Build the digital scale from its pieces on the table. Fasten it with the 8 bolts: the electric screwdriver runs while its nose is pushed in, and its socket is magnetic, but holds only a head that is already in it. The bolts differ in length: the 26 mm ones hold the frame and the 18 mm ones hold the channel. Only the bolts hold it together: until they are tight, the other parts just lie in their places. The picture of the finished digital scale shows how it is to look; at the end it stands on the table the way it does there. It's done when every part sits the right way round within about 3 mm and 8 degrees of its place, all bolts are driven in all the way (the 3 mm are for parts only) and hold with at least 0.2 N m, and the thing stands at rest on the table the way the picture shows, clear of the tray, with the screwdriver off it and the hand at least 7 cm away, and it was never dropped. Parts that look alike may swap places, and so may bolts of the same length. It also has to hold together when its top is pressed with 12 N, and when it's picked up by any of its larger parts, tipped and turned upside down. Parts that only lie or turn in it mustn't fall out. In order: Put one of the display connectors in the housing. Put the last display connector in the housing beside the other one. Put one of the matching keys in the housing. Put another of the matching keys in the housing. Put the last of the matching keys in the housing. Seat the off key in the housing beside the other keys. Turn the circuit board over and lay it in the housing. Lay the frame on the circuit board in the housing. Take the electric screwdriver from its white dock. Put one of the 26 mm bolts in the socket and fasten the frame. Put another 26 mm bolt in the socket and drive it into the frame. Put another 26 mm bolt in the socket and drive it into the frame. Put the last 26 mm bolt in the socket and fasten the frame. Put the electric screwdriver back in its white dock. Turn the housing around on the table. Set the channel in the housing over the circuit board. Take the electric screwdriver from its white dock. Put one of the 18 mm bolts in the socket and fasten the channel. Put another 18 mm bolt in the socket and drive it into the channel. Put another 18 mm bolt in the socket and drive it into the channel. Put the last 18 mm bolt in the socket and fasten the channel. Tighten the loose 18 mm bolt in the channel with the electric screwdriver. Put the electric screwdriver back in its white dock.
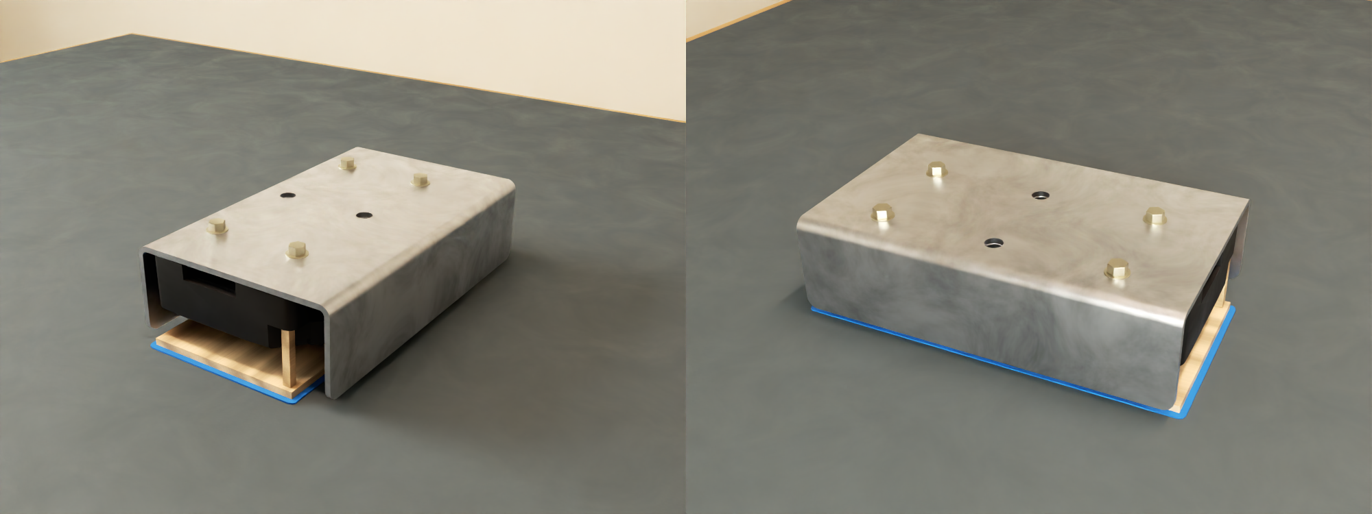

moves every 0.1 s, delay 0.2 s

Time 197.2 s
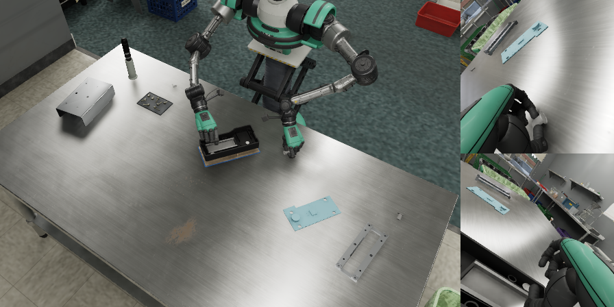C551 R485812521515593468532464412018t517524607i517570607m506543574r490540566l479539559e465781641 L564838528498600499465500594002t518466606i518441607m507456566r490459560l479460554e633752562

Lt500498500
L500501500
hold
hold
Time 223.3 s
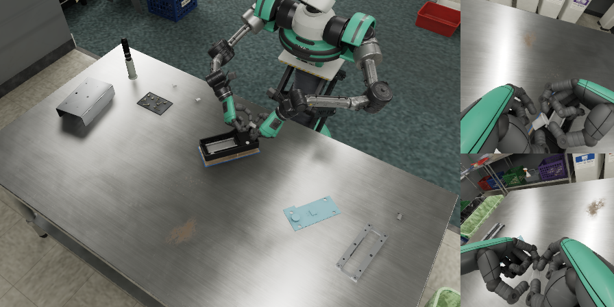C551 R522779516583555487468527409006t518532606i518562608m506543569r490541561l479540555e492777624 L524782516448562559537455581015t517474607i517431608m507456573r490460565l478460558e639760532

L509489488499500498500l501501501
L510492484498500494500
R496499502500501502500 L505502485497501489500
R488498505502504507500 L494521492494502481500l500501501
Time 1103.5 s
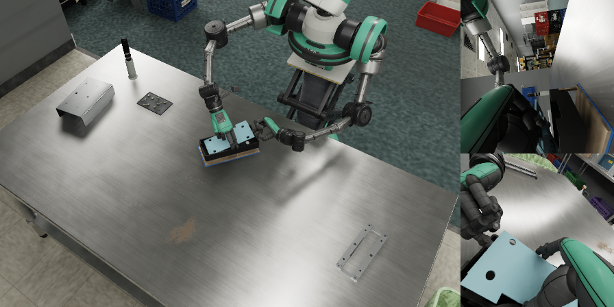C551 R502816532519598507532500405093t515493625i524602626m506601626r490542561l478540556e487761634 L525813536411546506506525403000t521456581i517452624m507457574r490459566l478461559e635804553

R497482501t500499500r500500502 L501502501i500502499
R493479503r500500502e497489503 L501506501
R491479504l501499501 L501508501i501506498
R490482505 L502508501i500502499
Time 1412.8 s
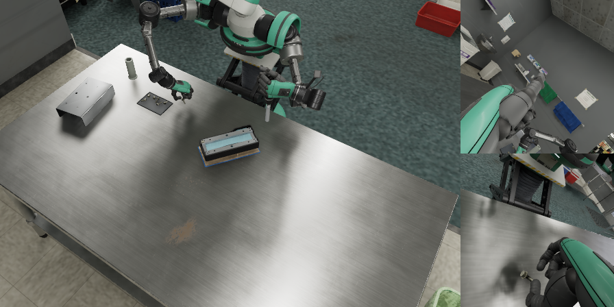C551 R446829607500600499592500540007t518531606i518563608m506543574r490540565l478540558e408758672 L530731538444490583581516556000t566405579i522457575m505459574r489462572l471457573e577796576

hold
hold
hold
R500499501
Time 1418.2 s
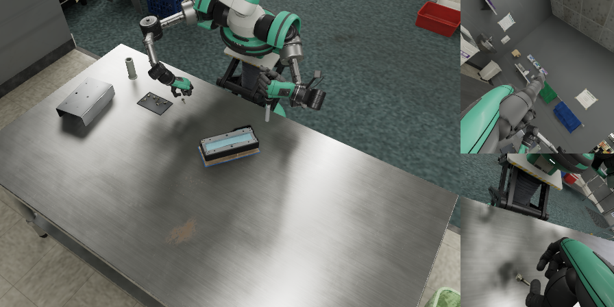C551 R446826607500600500592500540007t518531606i518563608m506543574r490540566l479539560e407779674 L530731538444490583581516556000t566405579i522457575m505459574r489462572l471457573e577796576

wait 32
R500499500 L499495501
R501498500 L496486501500501501500
R502496499 L486478501501504502500
R502495499 L471475501503508505500
R501494499501500499500 L460478503504510507500
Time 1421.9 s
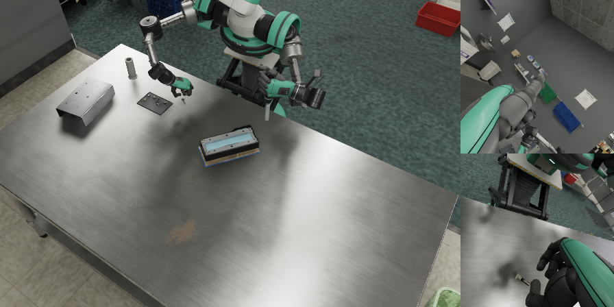C551 R446826607500600500592500540007t518531606i518563608m506543574r490540566l479539560e407779674 L529727538446489583582517555000t566405579i522457575m505459574r489462572l471457573e574793574

R501493499 L453487508505510507500
R502492499t500501500i500499499 L452496512505509507500
R503492498501499499500t500503499i501496498m500500498r500500499l500500499 L453504514504509506500
R502494498t500505498i501495498m500500497r500500497l500500497 L454510515503508505500
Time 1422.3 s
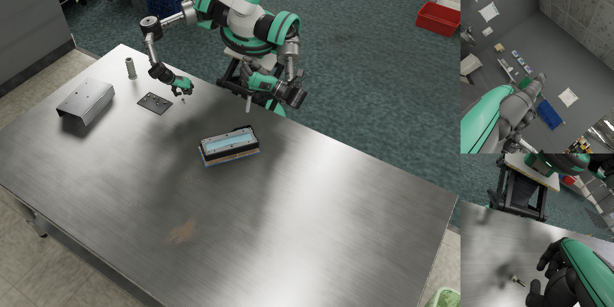C551 R447823606501600501592499540007t518531606i518563608m506543574r490540566l479539560e408778673 L511720540460479589587522544000t566405579i522457575m505459574r489462572l471457573e559790573

R500500498500499499500m500500497l501500497 L455516516503507505500
R499504499t499498501i499502501m500500502r500500501l500500501 L457520517503506505500
R498506499500499499500t500497502m500500502l500500502 L460522517503506504500e484514511
R499506499t500497502m500500502 L462524517502505503500e492511508
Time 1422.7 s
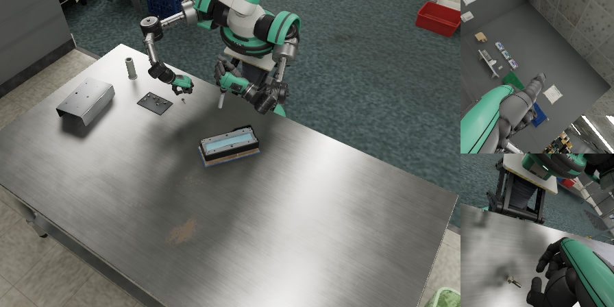C551 R448822605503600501591497542000t518536604i519558606m506543571r490540563l479539557e408778671 L492725546474471592590528534000t566405579i522457574m505459574r489462572l471457573e546795578

R500505500500499500500i500501501m500501501r500500501l500500501 L464524516502505503500e491509508
R499504500 L468521515502505503500
R499503501m500500501 L475516512501503502500
R499502501 L484509508500502502500
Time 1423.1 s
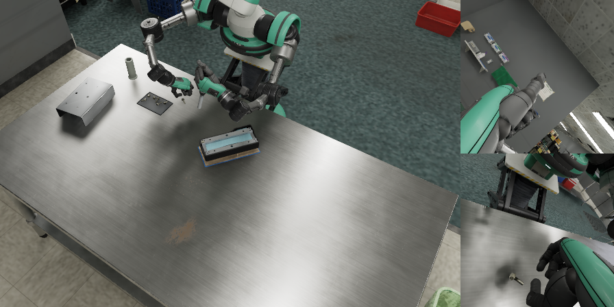C551 R447824605503600501590497543005t518532606i518562608m506544574r490540566l479539559e409780671 L475736553483466593591531528000t566405579i522457574m505459574r489462572l471457573e541799581

L494503503
hold
hold
L501499501
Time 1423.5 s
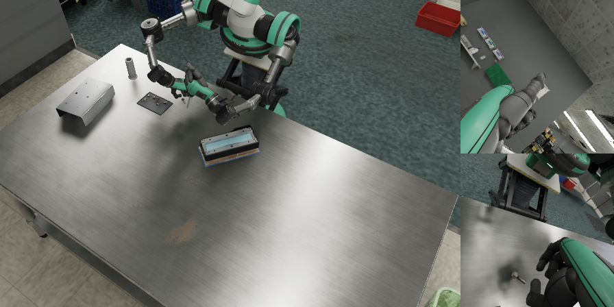C551 R447825605503600502590497543005t518532606i518562608m506543574r490540566l479539559e409780671 L469739555487465593591533526000t566405579i522457574m505459573r489462572l471457573e538799583

hold
L500499501
hold
hold
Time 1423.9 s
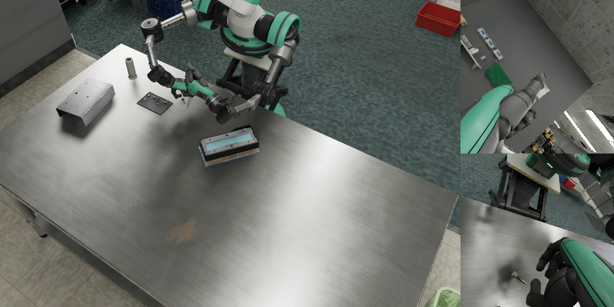C551 R447825605503600502590497543005t518532606i518562608m506543574r490540566l479539559e409780671 L469739555487465593591533526000t566405579i522457574m505459573r489462572l471457573e538800583

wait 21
R500502501
R499509504
R498515506
R498519506
R499520505
R500517503
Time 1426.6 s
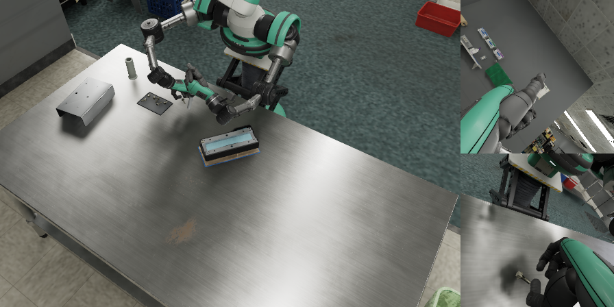C551 R446830606503600502590497543005t518532606i518562608m506543574r490540566l479539559e408782673 L469739555486465593591533526000t566405579i522457574m505459573r489462572l471457573e538800583

R500511502
R500505501
hold
hold
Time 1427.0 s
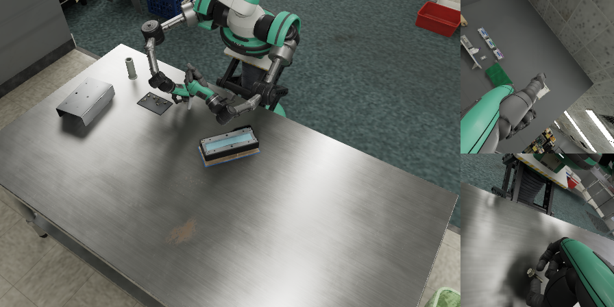C551 R446837608503600502590497543005t518532606i518562608m506543574r490540566l479539559e408785674 L469739555486465593591533526000t566405579i522457574m505459573r489462572l471457573e538800583

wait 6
R500500500
R500501500
R501502500
R501502500
R500502500
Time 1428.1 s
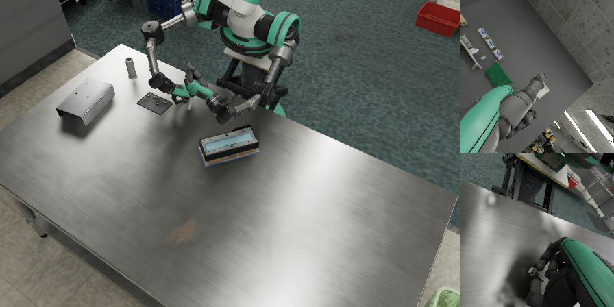C551 R446838607503600502590497543005t518532606i518562608m506543574r490540566l479539559e409785673 L469739555487465593591533526000t566405579i522457574m505459573r489462572l471457573e538800583

R500502500
R500499500
hold
hold
hold
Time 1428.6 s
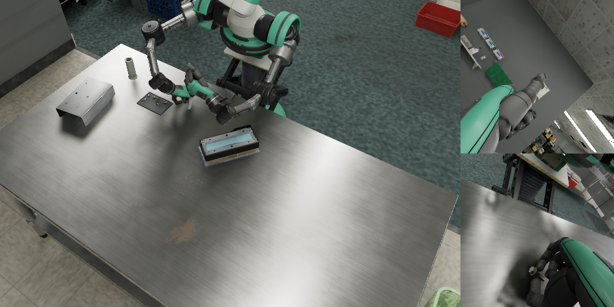C551 R446838607503600502590497543005t518532606i518562608m506543574r490540566l479539559e409785673 L469739555487465593591533526000t566405579i522457574m505459573r489462572l471457573e538800583

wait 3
Rt500501500i500499500
R500501501t500502499i500498499
R500502501t500504498i500496498m500500498r500500498l500500499
R500503501t500508496i501492496m500500497r500500497l501500497
R501503500t501512494i502489494m500500497r500500497
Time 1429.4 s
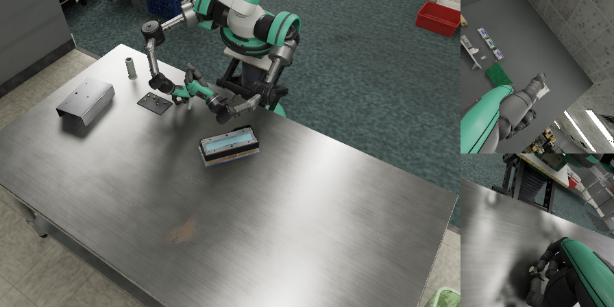C551 R446838607503600501590497543002t518534605i518560607m506543574r490540566l479539559e409785673 L469739555487465593591533526000t566405579i522457574m505459573r489462572l471457573e538800583

Rt501511495i502490495m500500497r500500497l501501497
R500501500t501506499i501495499m500500497r500500497
Rt501507498i501493498m500500497r500500497l500500498
Rt502510495i502490495m500500497r500500497l500500498
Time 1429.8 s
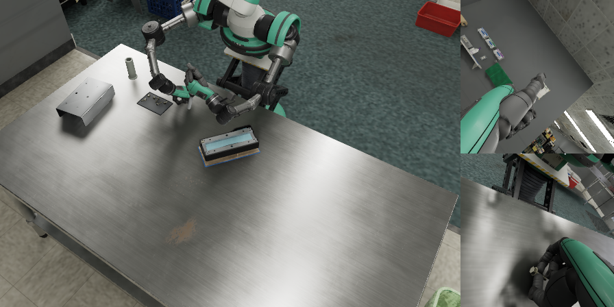C551 R446839607503600502590497543000t518540603i519555605m506543570r490540561l479540555e409786673 L470739555487465593591533526000t566405579i522457574m505459573r489462572l471457573e538800583

Rm500500497l500500498
Rt502512494i503487494m500500497r500501497l500501498
Rt502512494m500500497l500501498
Rm500501498
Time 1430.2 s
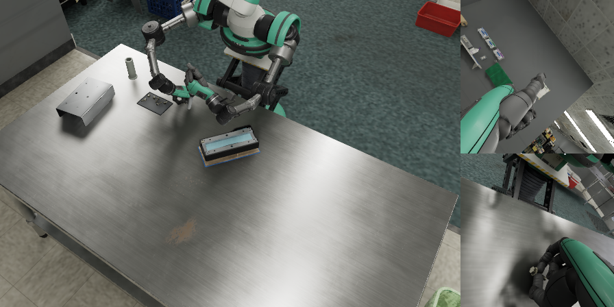C551 R446839607503600502590496543000t518541603i519555605m507543566r490540558l479540553e409786673 L470739555487465593591533526000t566405579i522457574m505459573r489462572l471457573e538800583

Rm500501498r499501499l500501499
Rm500501499
Rm500501499r500502499
hold
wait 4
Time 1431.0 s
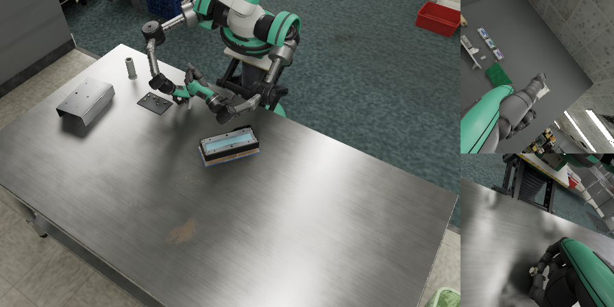C551 R446838607503600502590496543000t518541604i519555606m507545563r490543556l478541551e409785673 L470739555487465593591533526000t566405579i522457574m505459573r489462572l471457573e538800583

hold
hold
hold
hold
hold
Ri503488492
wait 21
R499497501
R499489501
R500481498500504499500i503487492
R502477495500509499500 Li500500497
R502480491501515498500
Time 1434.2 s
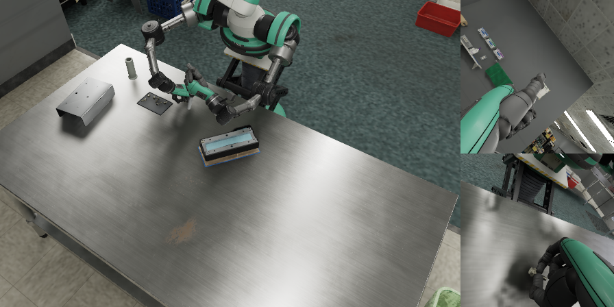C551 R446834607504600502591496541000t518541604i519555606m507545563r490543556l478541551e408784674 L469739555486465593591533526000t566405579i522457574m505459573r489462572l471457573e538800583

R503486487502522497500i503487491
R503491485503526496500e497498507
R503492485502527496500
R503492485502527496500
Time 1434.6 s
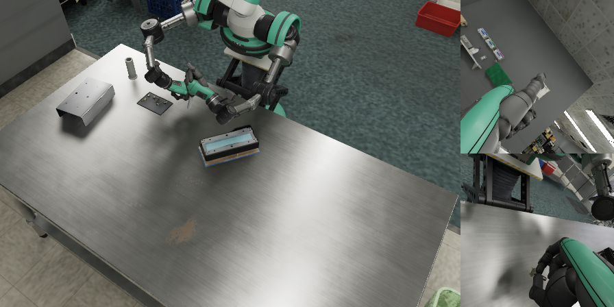C551 R447828602508600503599491511000t518541604i519554606m507545563r490543556l478541551e407783675 L469739555486465593591533526000t566405579i521457574m505459573r489462572l471457573e538800583

R504492485502527495500
R504491485503527495500
R503491485504526495500e496496510
R503492485504526494500
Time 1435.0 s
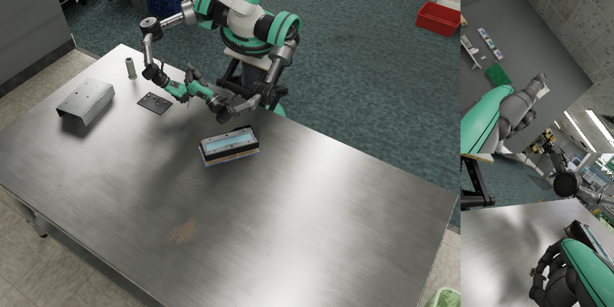C551 R449824595516599503594486470000t518541604i519554606m507545563r490543556l478541551e406783680 L469739555486465593591533526000t566405579i521457574m505459573r489462572l471457573e538800583

R503491484505526493500
R503491483507525492500t503512494
R503492483508524490500
R503493482508524489500
